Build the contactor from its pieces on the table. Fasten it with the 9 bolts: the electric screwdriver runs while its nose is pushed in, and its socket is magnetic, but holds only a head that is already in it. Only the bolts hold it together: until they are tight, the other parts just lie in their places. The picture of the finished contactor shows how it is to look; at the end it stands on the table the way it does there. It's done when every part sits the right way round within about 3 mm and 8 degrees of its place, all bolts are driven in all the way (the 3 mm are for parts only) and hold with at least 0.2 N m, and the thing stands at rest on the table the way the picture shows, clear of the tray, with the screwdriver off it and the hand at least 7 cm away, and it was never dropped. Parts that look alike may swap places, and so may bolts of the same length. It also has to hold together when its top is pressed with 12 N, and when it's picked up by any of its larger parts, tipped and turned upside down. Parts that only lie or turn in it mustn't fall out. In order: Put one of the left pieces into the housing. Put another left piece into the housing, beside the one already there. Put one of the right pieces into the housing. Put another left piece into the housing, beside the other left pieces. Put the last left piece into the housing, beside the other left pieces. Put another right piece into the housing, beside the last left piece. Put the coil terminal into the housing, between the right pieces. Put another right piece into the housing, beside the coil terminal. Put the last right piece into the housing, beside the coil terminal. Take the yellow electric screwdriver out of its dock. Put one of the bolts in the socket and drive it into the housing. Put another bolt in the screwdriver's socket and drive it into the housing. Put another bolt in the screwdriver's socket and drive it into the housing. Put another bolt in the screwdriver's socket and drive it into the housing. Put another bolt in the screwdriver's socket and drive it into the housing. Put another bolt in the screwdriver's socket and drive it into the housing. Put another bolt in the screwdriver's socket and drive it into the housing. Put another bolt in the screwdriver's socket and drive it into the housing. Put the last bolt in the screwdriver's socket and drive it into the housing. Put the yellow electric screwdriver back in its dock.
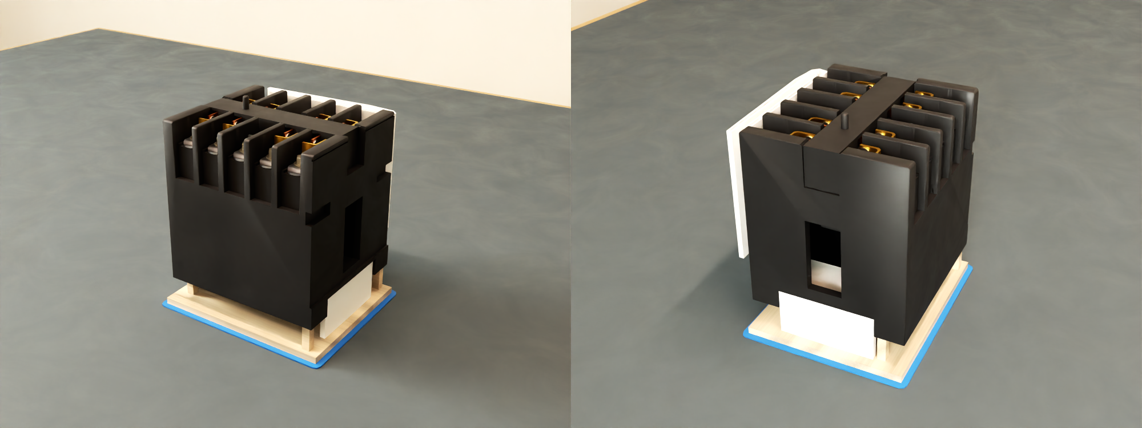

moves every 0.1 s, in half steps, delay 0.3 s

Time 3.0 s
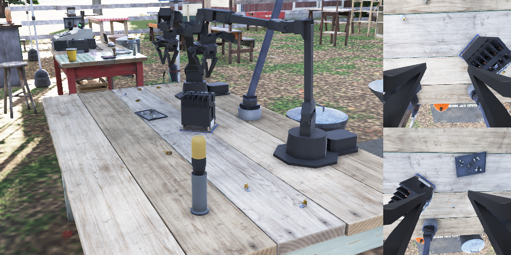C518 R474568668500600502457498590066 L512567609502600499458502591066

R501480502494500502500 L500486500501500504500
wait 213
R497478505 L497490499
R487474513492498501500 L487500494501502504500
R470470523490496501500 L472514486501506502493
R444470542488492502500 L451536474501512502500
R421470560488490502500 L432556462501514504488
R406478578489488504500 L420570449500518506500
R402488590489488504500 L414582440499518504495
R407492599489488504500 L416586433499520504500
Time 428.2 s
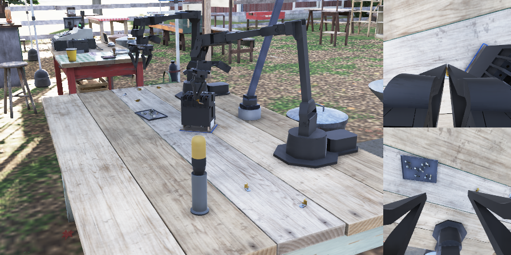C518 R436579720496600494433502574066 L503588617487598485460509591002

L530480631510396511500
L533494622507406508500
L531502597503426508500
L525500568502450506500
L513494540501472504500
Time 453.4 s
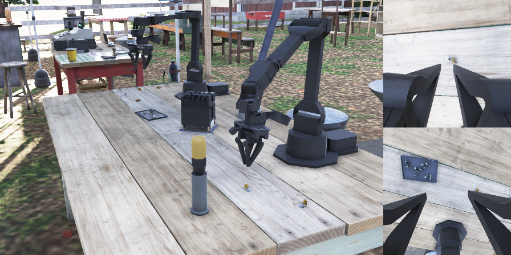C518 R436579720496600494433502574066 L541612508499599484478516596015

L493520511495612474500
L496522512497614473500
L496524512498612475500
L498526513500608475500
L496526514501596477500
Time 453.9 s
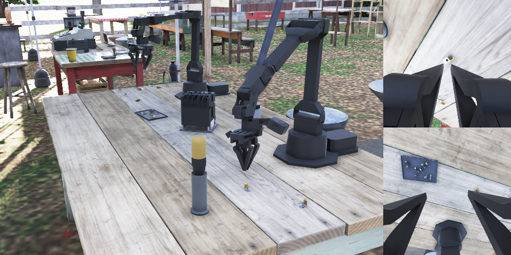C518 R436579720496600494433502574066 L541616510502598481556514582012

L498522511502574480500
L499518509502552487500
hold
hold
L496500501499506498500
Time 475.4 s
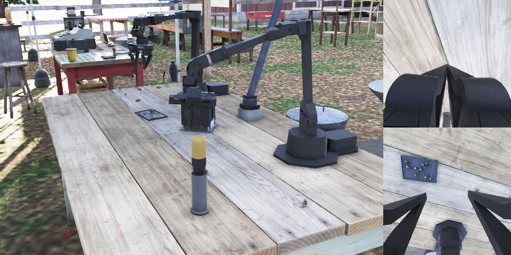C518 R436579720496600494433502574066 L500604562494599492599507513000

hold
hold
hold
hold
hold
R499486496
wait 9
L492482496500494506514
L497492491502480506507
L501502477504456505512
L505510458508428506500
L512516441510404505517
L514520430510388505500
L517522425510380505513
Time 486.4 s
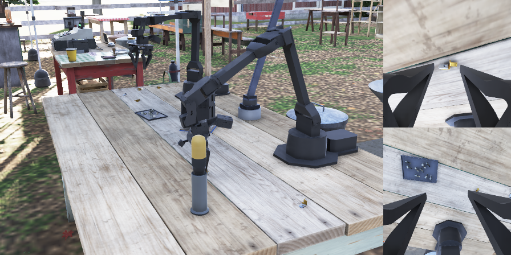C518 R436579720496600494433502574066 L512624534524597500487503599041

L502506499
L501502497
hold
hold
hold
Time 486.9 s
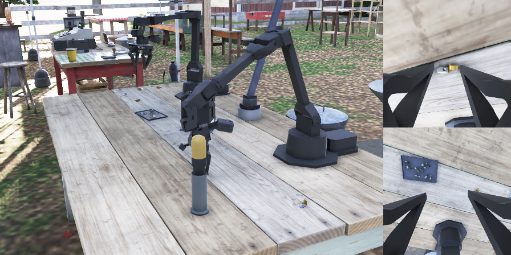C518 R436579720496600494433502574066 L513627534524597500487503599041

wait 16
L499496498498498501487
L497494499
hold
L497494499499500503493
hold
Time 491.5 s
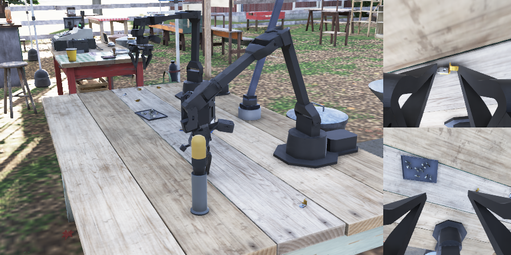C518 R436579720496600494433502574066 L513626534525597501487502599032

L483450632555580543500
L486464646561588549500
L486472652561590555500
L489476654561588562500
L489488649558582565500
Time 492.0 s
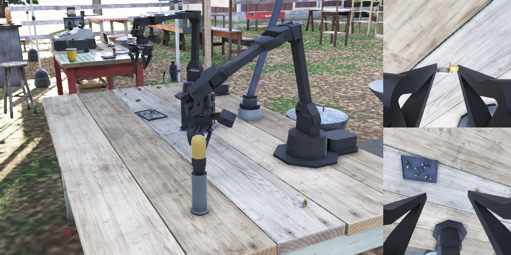C518 R436579720496600494433502574066 L510618552509597523533476591032

L491502642557576567500
L493516629551564565500
L496528613546554561500
L498532589536538549500
L501528565527526535500
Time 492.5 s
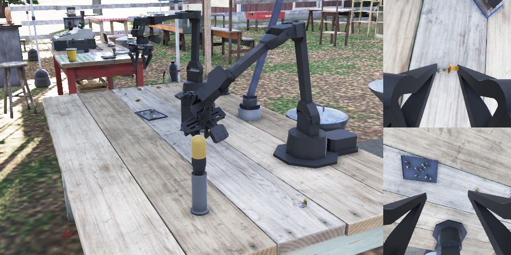C518 R436579720496600494433502574066 L509618580495581558588476542032

L501516540516512522500
L499506522
hold
hold
hold
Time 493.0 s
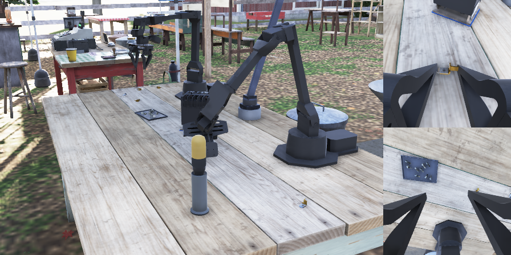C518 R436579720496600494433502574066 L509624592490568572598493521032

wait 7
L499496504
hold
hold
hold
hold
hold
hold
L499498503
L496500501
L496504501
L496510499
L496514499501500502506
L497512499
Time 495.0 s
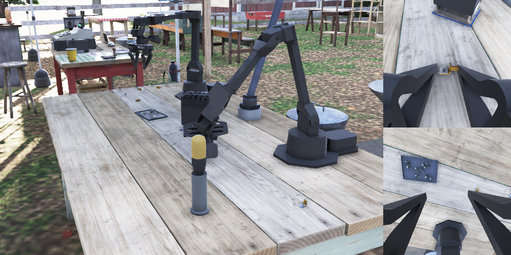C518 R436579720496600494433502574066 L509624593489568573597493521032

L497506499501498502514
L497500499501498502509
L497498499
hold
L497496499501500502503
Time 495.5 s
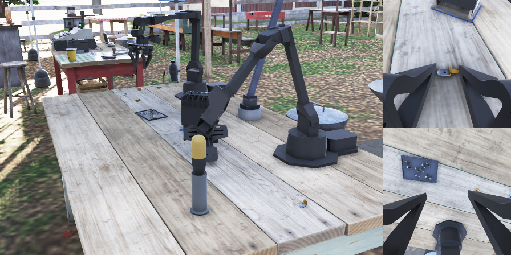C518 R436579720496600494433502574066 L509627593490568573598493521045

L497496499
hold
hold
hold
hold
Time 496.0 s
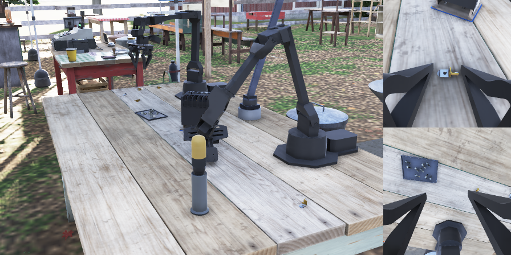C518 R436579720496600494433502574066 L509627593490568573598493521044

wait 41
L495488497501498504500
L491472492500498506500
L494456489496502508497
L504440486487510513507
L516434486474526523490
L526438489457546536500
L532448495441564543489
L535464497428576550500
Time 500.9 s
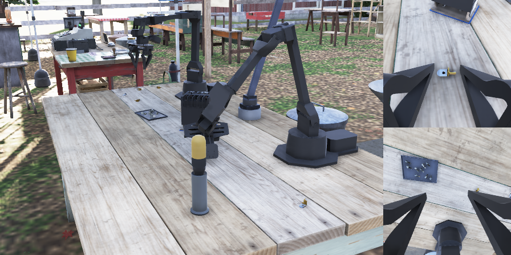C518 R436579720496600494433502574066 L511622591490571570599497517037

L529478492422584551491
L519486487422588551500
L506490487424590551494
L493490492428594550500
L483496499431596546500
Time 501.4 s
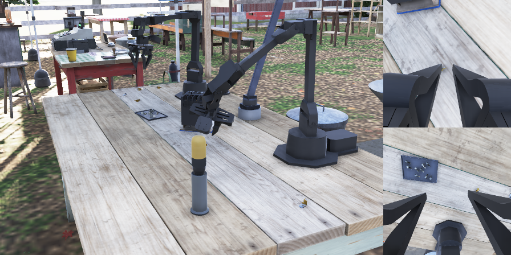C518 R436579720496600494433502574066 L517618589493593536591521465017

L475508508436596541500
L477516514443588532500
L480520517456572521500
L488520515470552512500
hold
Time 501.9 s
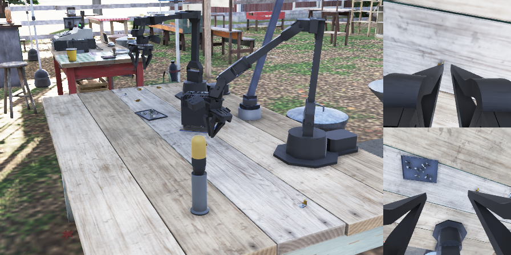C518 R436579720496600494433502574066 L515619589477597500546511412011

L497504503493516504500
hold
hold
L499498503
hold
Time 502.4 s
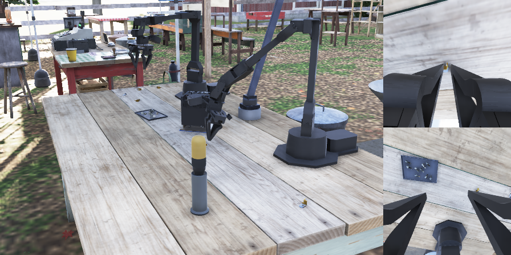C518 R436579720496600494433502574066 L514622591472596493525501403011

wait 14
L497498503501500502500
L492500503501498502500
L488504502501496504500
L484508503503494503500
L482510504
L482512504501496504500
L484510501
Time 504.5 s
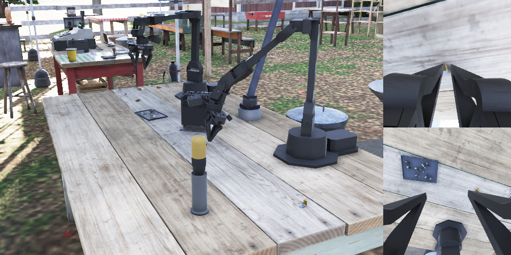C518 R436579720496600494433502574066 L514623590472596493525501403011

L484506501
hold
L488496502
hold
hold
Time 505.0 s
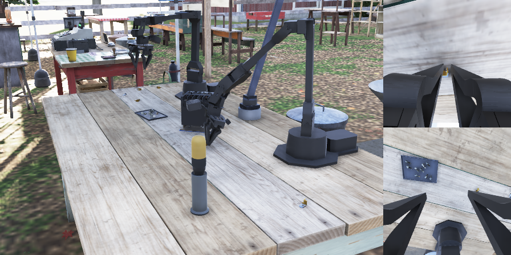C518 R436579720496600494433502574066 L513627591472596493527501404011

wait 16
L490492501501498504489
hold
L491490503
hold
hold
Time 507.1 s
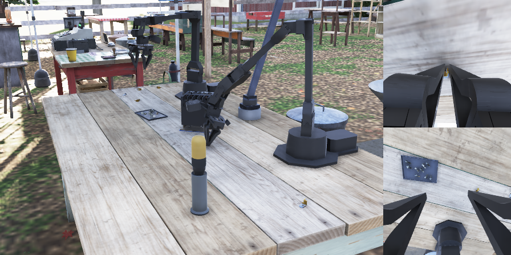C518 R436579720496600494433502574066 L512627591472596493527501404002

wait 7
L489490504501500504500
L489480504502500506500
L487470504503502508500
L485460505
L485452505
L485452505
L485454507
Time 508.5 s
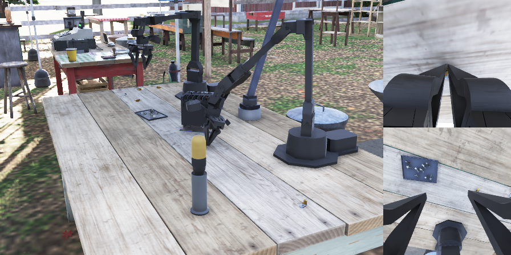C518 R436579720496600494433502574066 L513626591472596493527501404002

hold
hold
L484474508503500508500
hold
hold
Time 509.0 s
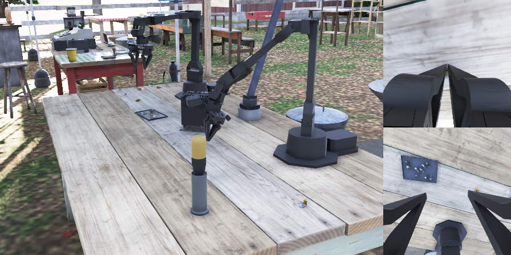C518 R436579720496600494433502574066 L513623590472596493527501404002

L485476507
hold
hold
hold
hold
hold
hold
hold
hold
hold
hold
hold
hold
hold
hold
hold
hold
hold
hold
hold
hold
hold
hold
hold
hold
hold
hold
hold
R497486499
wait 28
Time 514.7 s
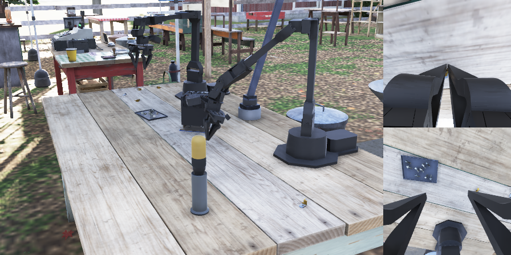C518 R436579720496600494433502574066 L512622591471596493527501404002

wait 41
L489478506
L487470506
L485456513504496507500
L477434527509484508500
L469418546515470506500
L464410573522452501500
L462406595527438497500
L467404610530432494500
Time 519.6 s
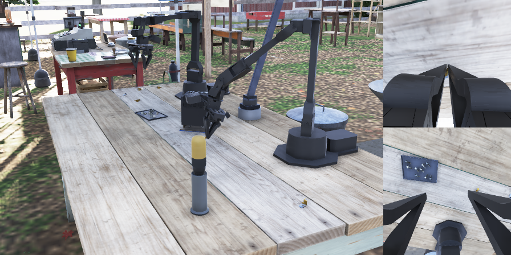C518 R436579720496600494433502574066 L512618592472596493532502405002

L476402618530430490500
L487396618530432488500
L500392618529434486500
L512394618527436485500
L523402619523440482500
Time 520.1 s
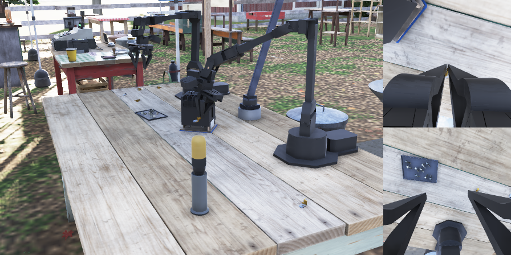C518 R436579720496600494433502574066 L507603609479598498570513430002

L529420617518444477500
L529440606513450475500
L524464585507460477500
L518480559502474482500
L508486537501486491500
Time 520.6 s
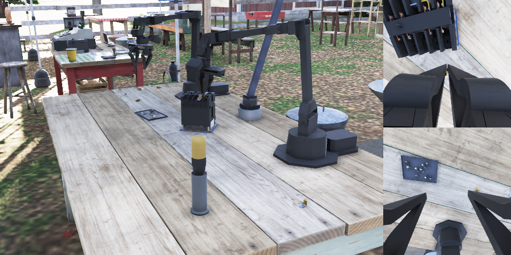C518 R436579720496600494433502574066 L510587630493600505595509469002

hold
L498482513
hold
hold
hold
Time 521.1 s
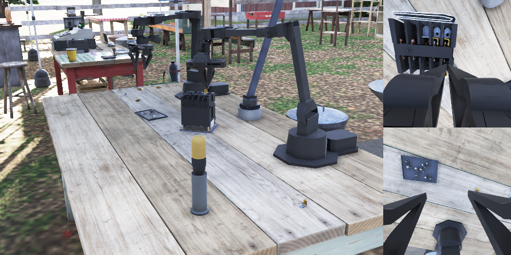C518 R436579720496600494433502574066 L513586639503600504599498484002

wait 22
L497482505
L501482502505498503500
L502484499
L503488501506498504500
L503498501506498504500
L501514502505500503500
L499522504503500501500
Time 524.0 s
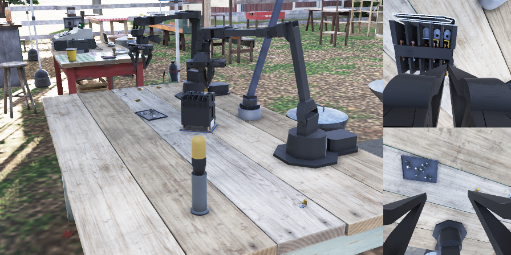C518 R436579720496600494433502574066 L514587639504600505599497484002

L501520502
L501518502
L501512502
L501506502503502501500
hold
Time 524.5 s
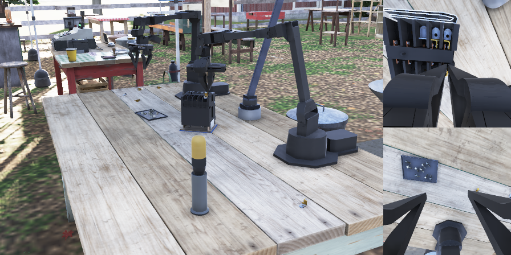C518 R436579720496600494433502574066 L514592640504600505599497485002

L501496502
hold
hold
hold
hold
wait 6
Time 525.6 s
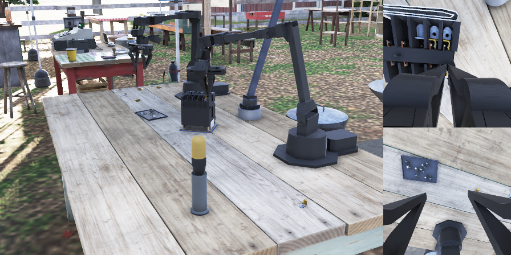C518 R436579720496600494433502574066 L514593640504600505599497484002

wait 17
L499486503503500503500
L495470504504500507500
L492458503505498509500
L492452501
L492456501505498509500
L496474499504500505500
L497490499501500504500
L498496501
L498500501
L500500500503502501500
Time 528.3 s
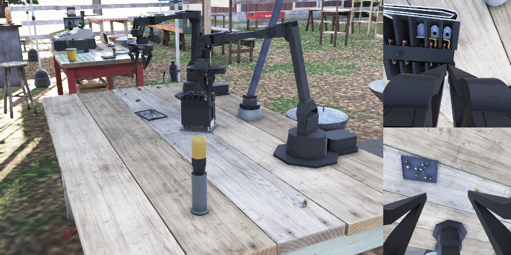C518 R436579720496600494433502574066 L514592639504600505599497484002

L501496502
hold
hold
hold
hold
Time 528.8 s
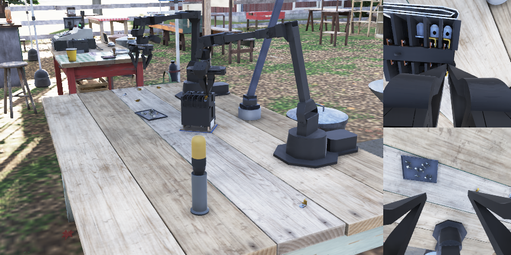C518 R436579720496600494433502574066 L514593639504600505599497484002

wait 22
L498492501501500502515
L498492501501500502507
hold
hold
hold
hold
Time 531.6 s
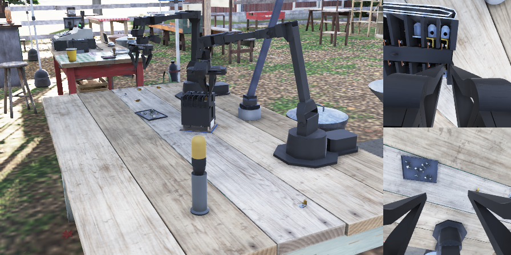C518 R436579720496600494433502574066 L514593639504600504599496484008

L494490502
L492484503504500505500
L491476503
L491458503507498508500
L493440504508498510500
L493432504
L494430502
L495440504
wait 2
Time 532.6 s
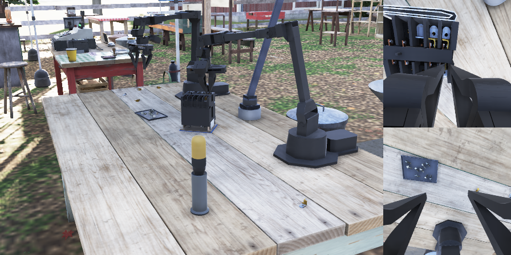C518 R436579720496600494433502574066 L514590639504600505599497484008

hold
hold
hold
hold
hold
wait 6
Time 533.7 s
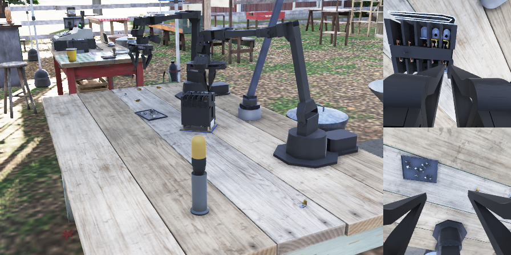C518 R436579720496600494433502574066 L514588639503600505599498484008

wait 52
L496466499506498506500
L494460494506494506500
L490456476504488507500
L483458449504476505500
L477464419504464505504
L474478386501454504500
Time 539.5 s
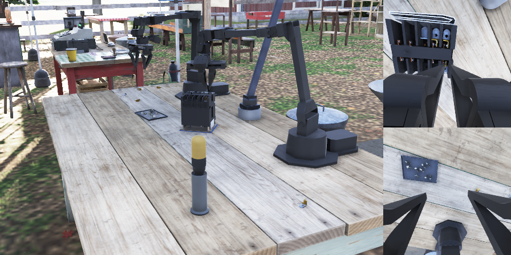C518 R436579720496600494433502574066 L514587639503600505599497486008

L474490365501446504507
L477494356502442506500
L484498353502440506500
L491500353500438506500
L498502357499436504505
